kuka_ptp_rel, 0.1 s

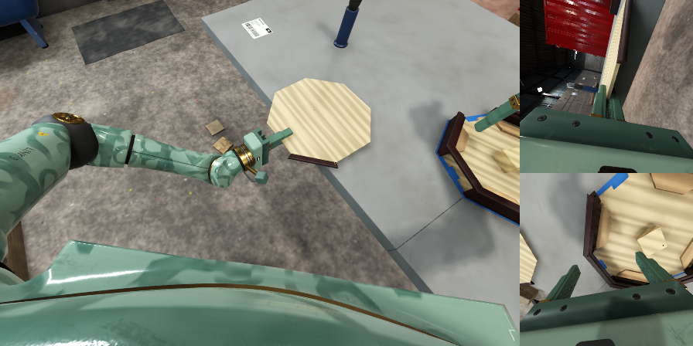R joints 73 67 -55 81 121 -116 -128, 520 -478 114, 1 9 -100, -4 -100 -9, 100. L joints 67 27 -112 89 -69 -52 -112, 524 -18 5, 64 -77 0, 0 0 -100, 4. Torso joints 240. Base. Camera 170 8 492, 43 6 -90, 14 -99 0

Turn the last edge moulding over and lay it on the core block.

L: PTP_REL {A1 0.19, A2 0.08, A3 -0.08, A4 0.33, A5 0.50, A6 0.37, A7 -0.89}
L: GRIP(25.8)
